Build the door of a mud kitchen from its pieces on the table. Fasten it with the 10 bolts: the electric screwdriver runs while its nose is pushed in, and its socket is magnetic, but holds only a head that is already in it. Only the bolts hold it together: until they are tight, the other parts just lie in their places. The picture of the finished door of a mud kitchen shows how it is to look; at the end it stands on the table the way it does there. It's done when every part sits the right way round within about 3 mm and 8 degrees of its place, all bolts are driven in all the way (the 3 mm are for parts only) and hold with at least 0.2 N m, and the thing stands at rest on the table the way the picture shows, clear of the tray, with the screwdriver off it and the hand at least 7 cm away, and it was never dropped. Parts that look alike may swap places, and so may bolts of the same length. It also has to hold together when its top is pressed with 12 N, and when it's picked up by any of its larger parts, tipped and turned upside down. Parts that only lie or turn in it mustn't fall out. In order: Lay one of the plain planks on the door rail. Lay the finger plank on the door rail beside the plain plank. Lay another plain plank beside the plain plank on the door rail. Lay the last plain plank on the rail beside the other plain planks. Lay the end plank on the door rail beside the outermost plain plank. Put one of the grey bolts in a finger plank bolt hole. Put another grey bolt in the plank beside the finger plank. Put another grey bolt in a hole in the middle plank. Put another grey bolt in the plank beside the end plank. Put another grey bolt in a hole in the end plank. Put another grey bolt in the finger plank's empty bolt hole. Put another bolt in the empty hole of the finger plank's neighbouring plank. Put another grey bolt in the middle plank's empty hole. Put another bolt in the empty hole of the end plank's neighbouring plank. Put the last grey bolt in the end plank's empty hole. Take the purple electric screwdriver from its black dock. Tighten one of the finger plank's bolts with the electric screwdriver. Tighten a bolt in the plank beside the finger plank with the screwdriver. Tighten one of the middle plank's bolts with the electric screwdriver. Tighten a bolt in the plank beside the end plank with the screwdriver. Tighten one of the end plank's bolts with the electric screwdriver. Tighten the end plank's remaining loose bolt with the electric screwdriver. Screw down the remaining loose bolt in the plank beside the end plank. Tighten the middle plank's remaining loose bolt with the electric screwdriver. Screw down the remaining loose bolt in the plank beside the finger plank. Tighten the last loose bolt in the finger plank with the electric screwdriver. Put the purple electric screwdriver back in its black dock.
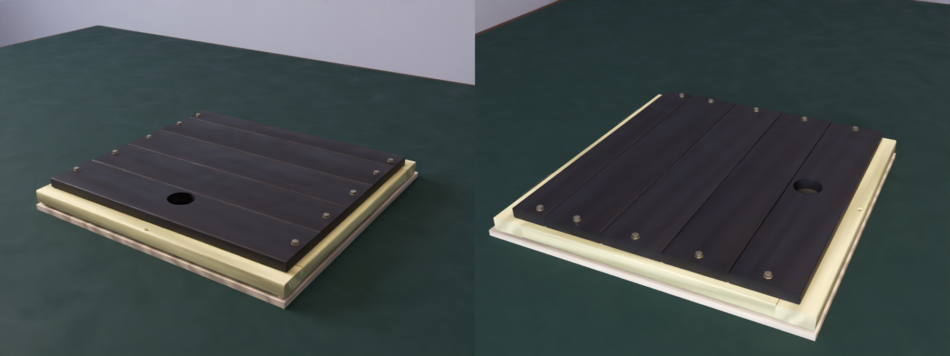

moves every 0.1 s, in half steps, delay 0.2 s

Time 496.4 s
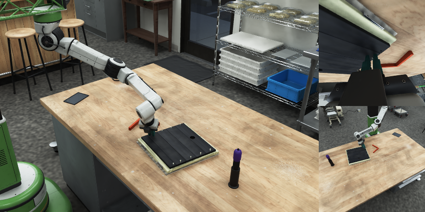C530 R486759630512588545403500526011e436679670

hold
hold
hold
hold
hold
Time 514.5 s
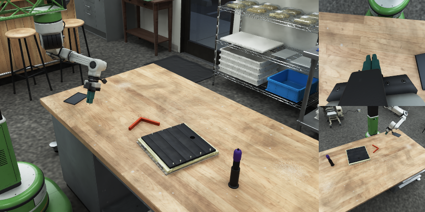C530 R393750698481593468419503559006e337689764

R581498431519528482500
R583500431518530480500
R583502431516530479500
R583502431516528479500
R583500431515528477500e617508437
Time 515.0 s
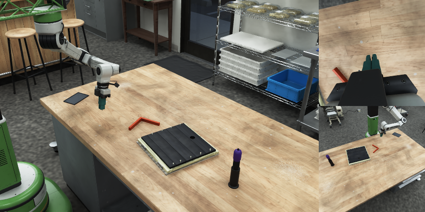C530 R415750680491599489438503579006e376697757

R585498430512530476500
R584498428512530476500
R583498426510530475500
R585498424510530475500
R585498425507528474500
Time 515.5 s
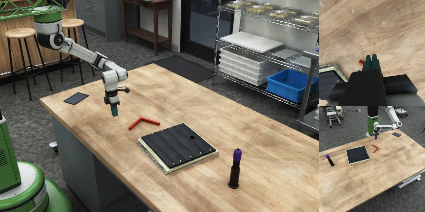C530 R434750662508600500459503591006e401697742

R585500425507528474500
R586500427505530473500
R587498429505530473500
R586498432505528474500
R581502436504526477500
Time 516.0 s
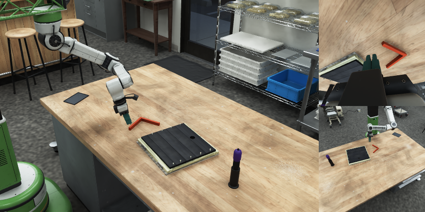C530 R457749642531595502485503599006e421692724

R564512448504522482500
R547522465503516486500
R526526484501510491500
R510522498
R503514503
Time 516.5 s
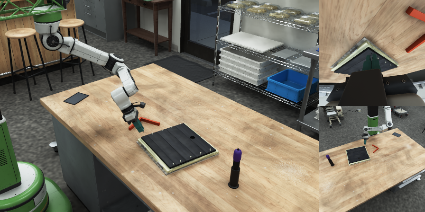C530 R473753627547588498505500600006e429689709

hold
hold
hold
hold
hold
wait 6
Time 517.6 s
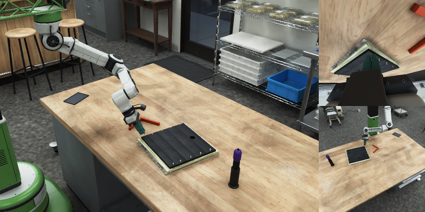C530 R474755628547588497505500600006e429689710

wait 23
R502500499
R506504500
R508504499
R508504499
R506506500
R502510499
R500510500
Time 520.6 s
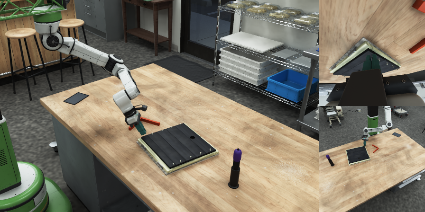C530 R475756628547588497505500600006e429689709

R498508501
R498506501
R499504498
hold
hold
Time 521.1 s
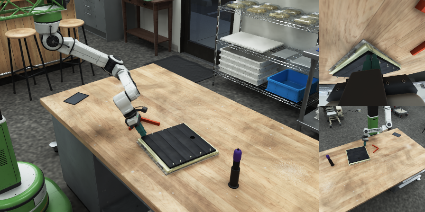C530 R475758628547588497505500600006e428690709

hold
hold
hold
hold
hold
R500500500500500500515
R500500500500500500505
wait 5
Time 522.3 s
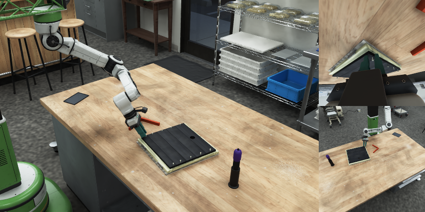C530 R475759627547588497505500600021e428691709

hold
hold
hold
hold
hold
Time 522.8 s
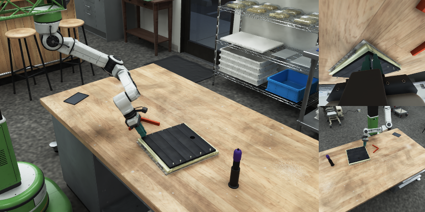C530 R475759627547588497505500600011e428691709

hold
hold
hold
hold
hold
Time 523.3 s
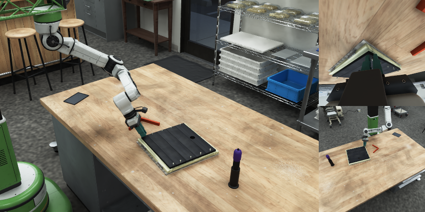C530 R475759627547588497505500600011e428691709

hold
hold
hold
hold
hold
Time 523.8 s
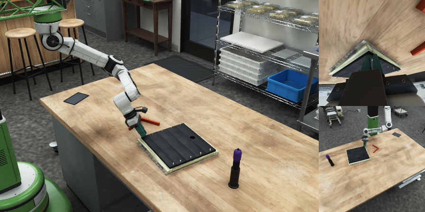C530 R475759627547588497505500600011e428691709

hold
hold
hold
hold
hold
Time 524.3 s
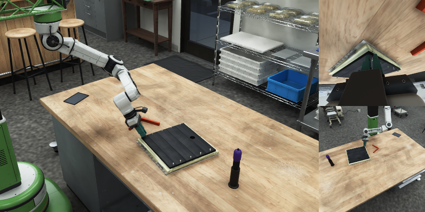C530 R475759627547588497505500600011e428691709

hold
hold
hold
hold
hold
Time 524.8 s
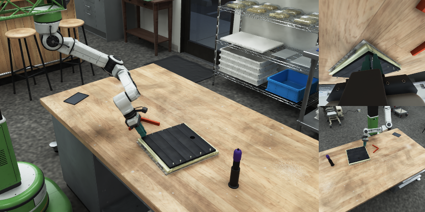C530 R475759627547588497505500600011e428691709

hold
hold
hold
hold
hold
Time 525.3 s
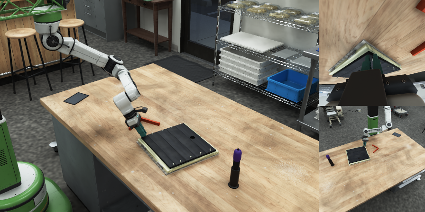C530 R475759627547588497505500600011e428691709

hold
hold
hold
hold
hold
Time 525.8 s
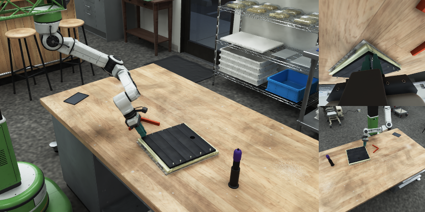C530 R475759627547588497505500600011e428691709

hold
hold
hold
hold
hold
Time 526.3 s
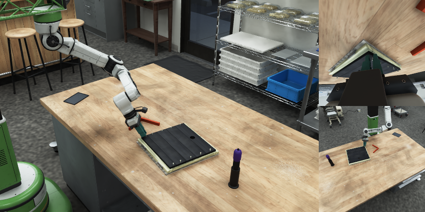C530 R475759627547588497505500600011e428691709

hold
hold
hold
hold
hold
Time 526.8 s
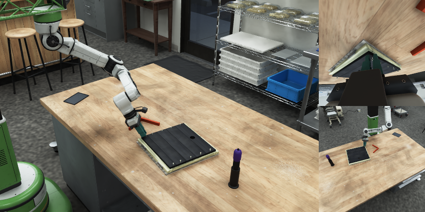C530 R475759627547588497505500600011e428691709

hold
hold
hold
hold
hold
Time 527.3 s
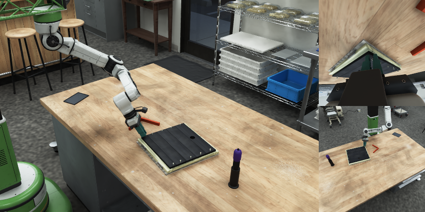C530 R475759627547588497505500600011e428691709

hold
hold
hold
hold
hold
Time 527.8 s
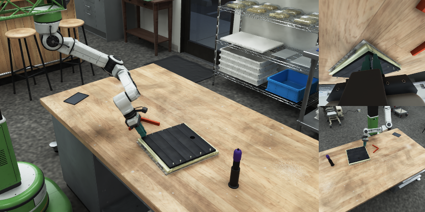C530 R475759627547588497505500600011e428691709

hold
hold
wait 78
R500498500
R500480500
R500458500
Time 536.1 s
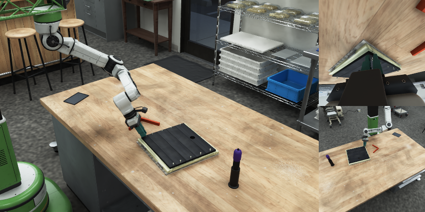C530 R475759627547588497505500600011e428691709

R500438500
R500424500
R500416500
R501416502
R500418500
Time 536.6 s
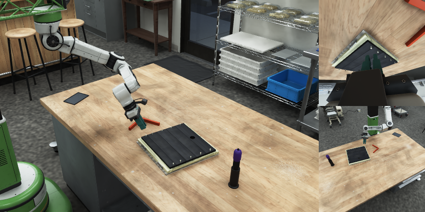C530 R475742628547588497505500600011e432683711

R499416498
R499418496
R500420500
R500430500
R500444500
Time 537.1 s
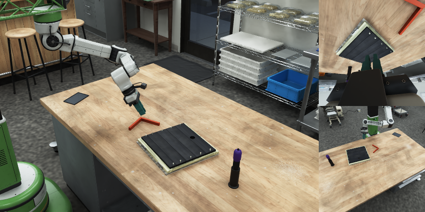C530 R475722627547588497505500600011e435675711

R500460500
R502472499
R500486500
hold
hold
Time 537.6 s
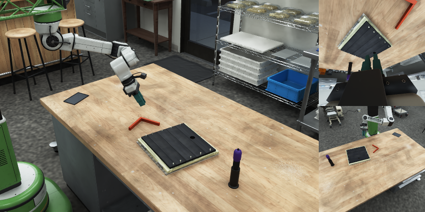C530 R475710627547588497505500600011e438668711

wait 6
B500496500
B499492500
B498487500
B498482500
B498478500
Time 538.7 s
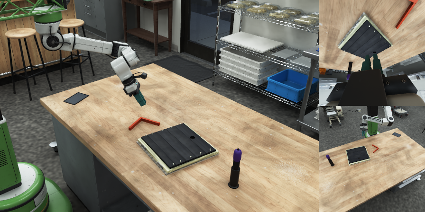C530 R477711626547588497505500600011e439668710

B497474500
B496469500
B496465500
B495461500
B495458500
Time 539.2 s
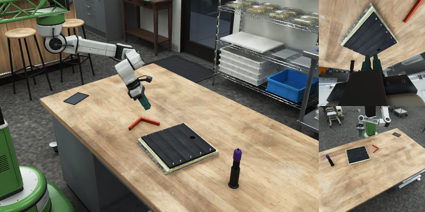C530 R485710613547588497505500600011e448668695

B495454500
R500500500 B494451500
B494449500
B494447500
B494446501
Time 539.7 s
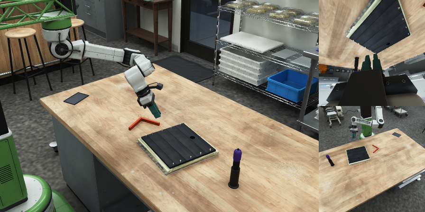C530 R498710592547588497505500600011e462668673

B493444500
B493443500
B493443500
B493443500
B493443500
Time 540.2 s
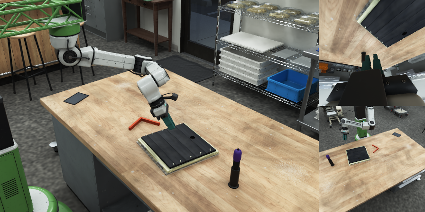C530 R515710567547588498505500600011e479668647

B493443500
B494445500
B494447500
B494449500
B494451500
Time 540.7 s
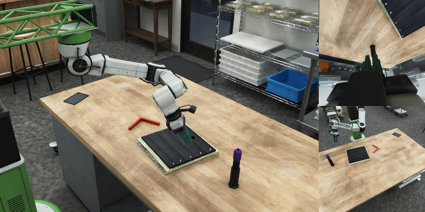C530 R532710541547588497505500600011e496668622

B494453500
B495457500
B496461500
B496464500
B496467500
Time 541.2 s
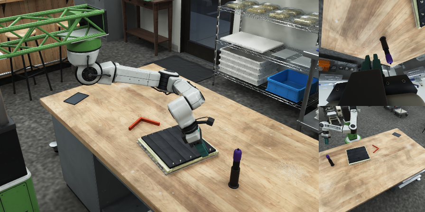C530 R545710519547588498505500600011e509668601

B497472500
B497477500
B498481500
B498486500
B499491500
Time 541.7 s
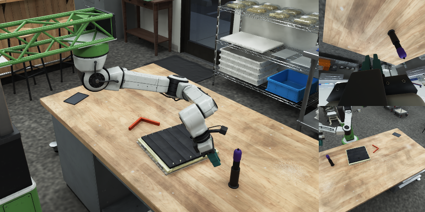C530 R554711507547588498505500600011e516668590

B500495500
hold
hold
hold
hold
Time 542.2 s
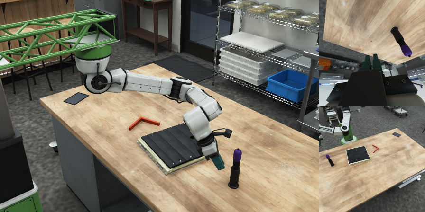C530 R556711503547588498505500600011e519668586

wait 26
R501500502500498500540
R501500504500490500540
R505500507499480503540
R506500511500472504540
R506500517500466504540
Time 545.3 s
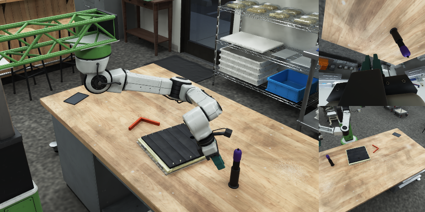C530 R556711504547588500500500600012e519668586

R507500519500462504500
R506500517498460505500e508484486
R506500517498460505500e513462489
R507498519500462504500e515452490
R506500517500462504500e514452491
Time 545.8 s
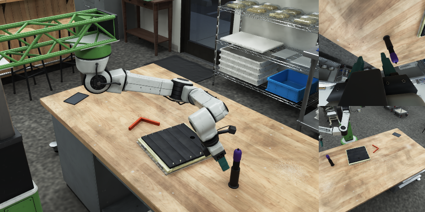C530 R558711508540591514464501593056e521665582

R507498514497462503500e513452489
R508498516497462503500e509462490
R506500517498462505500e507468491
R504500516498462505500e505476490
R505500513497462503500e503486490
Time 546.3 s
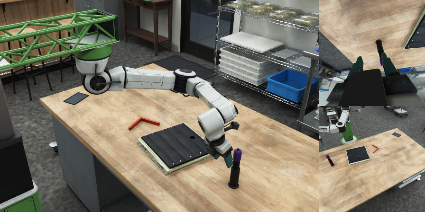C530 R560711512531592524437501578056e523656579

R507500512497460503500e504482492
R507502514495460504500
R507498514494462502500e501496497
R505500513496462501500
R505500513496462501500e500484496
